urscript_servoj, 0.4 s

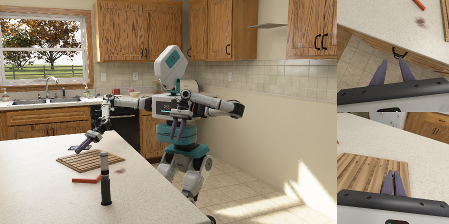R joints 104 52 -124 103 26 -49 -85, 663 -318 50, 83 -12 -55, -14 -99 0, 6. L joints 107 69 -80 131 -91 93 62, 419 268 171, 42 0 -91, 0 -100 0, 40. Torso joints 217. Base. Camera 1758 1255 594, -78 -60 -16, -61 79 -1
servoj([1.8072, 0.9071, -2.1704, 1.7975, 0.4624, -0.8506, -1.4816]) # right
rq_move(243) # right
servoj([1.8655, 1.2032, -1.4025, 2.2883, -1.5876, 1.6307, 1.0768]) # left
rq_move(176) # left
set_torso([0.217])
set_base([0.000, 0.000, 0.0000])

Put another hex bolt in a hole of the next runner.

servoj([1.7675, 0.8156, -2.1528, 1.6039, 0.5151, -0.7485, -1.5188]) # right
rq_move(255) # right
set_base([0.000, 0.000, 0.0003])
